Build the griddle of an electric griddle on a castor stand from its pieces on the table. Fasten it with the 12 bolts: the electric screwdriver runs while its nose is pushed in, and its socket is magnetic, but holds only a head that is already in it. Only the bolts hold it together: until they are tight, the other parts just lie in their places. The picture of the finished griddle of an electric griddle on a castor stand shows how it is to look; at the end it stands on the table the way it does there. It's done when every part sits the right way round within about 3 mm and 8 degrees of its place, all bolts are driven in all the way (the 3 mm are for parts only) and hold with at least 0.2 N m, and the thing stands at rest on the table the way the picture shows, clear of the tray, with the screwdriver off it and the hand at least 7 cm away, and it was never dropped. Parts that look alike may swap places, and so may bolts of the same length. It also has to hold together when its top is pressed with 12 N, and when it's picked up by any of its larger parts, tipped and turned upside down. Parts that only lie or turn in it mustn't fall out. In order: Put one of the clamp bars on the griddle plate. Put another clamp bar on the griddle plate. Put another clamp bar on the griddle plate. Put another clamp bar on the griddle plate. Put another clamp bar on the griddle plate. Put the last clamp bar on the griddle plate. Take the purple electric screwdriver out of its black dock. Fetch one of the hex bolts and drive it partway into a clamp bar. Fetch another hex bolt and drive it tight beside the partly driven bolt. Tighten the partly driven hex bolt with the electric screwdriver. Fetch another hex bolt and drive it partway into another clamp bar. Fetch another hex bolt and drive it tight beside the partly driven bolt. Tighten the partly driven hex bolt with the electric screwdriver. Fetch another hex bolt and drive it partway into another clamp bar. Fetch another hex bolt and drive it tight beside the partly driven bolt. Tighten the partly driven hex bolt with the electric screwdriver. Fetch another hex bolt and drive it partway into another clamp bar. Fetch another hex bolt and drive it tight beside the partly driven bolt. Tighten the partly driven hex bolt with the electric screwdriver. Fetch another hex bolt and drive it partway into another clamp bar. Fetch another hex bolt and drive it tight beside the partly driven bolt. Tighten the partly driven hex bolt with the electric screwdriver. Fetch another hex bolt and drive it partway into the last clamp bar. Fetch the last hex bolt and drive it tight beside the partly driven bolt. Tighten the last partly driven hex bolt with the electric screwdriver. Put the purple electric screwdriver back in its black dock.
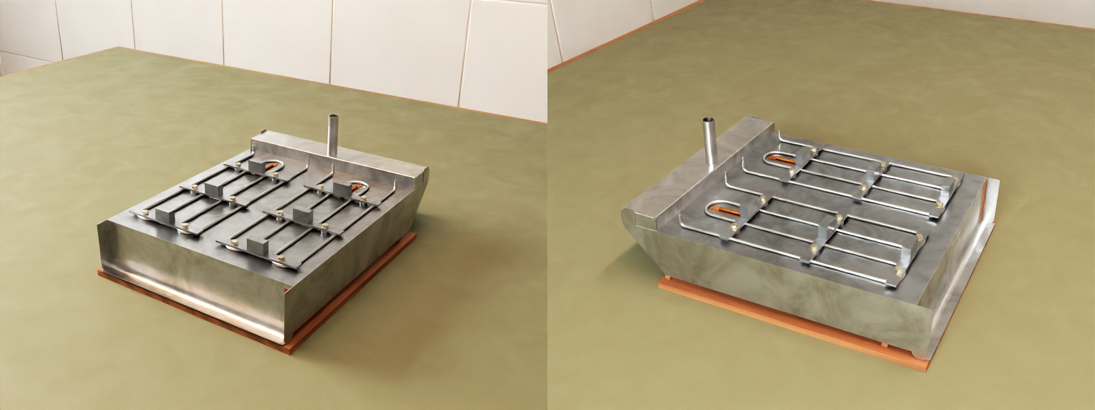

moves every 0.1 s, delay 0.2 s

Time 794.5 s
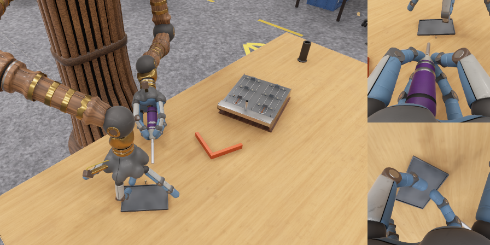C543 R459709395499600500516500599012t500484663i646500658m500516663r354500657e369596424 L471703447510545411429441462018t500519677i523500678m501482677r485500677e477686614

R491495490499464500500 L496504496t503485491
R492495491500468500500 L499502501t503485491
R494497494500476500500 Lt503485491
R496497496500485500500e501498499 Lt503485491
R498498499500493500500 Lt503485491
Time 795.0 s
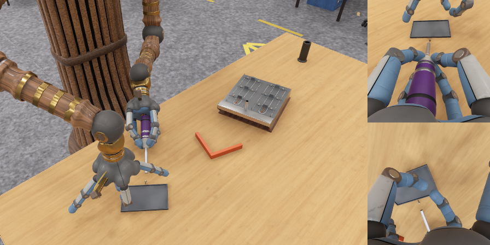C543 R454707389499600500451499587012t500484663i646500658m500516663r354500657e366594424 L467706441510544411429441462018t500519677i523500678m501482677r485500677e464686608

Lt503485491
R500498501499500500500 Lt503485491
Lt503485491
R500498502500500500500 L499499502t503485491r510499495
Lt503485491i463500474
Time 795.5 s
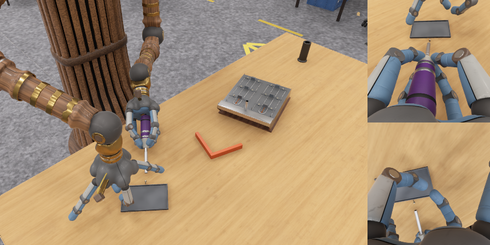C543 R453707388499600500443500582012t500484663i646500658m500516663r354500657e365593423 L467706441510544411429441462018t500519677i523500678m501482677r485500677e464687608

R500499501 Lt503485491
Lt503485491
Lt503485491
Lt503485491
Lt503485491
Lt503485491
Lt503485491
Lt503485491
Lt503485491
Lt503485491
Lt503485491
L500499501501501497500t503485491
L499499501501502493500t503485491
L497500499501504489500t503485491r510500494
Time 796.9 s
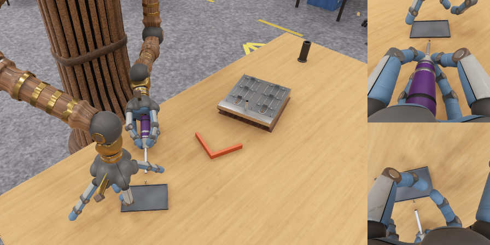C543 R453707388499600500443500582012t500484663i646500658m500516663r354500657e365593423 L467706441510544411429441462018t500519677i523500678m501482677r485500678e464687608

L497501498502506485500t503485491
L497501497502506483500t503485491
L498501497502506483500t503485491
L498501498502505486500t503485491m508524483
L499500498501503490500t503485491
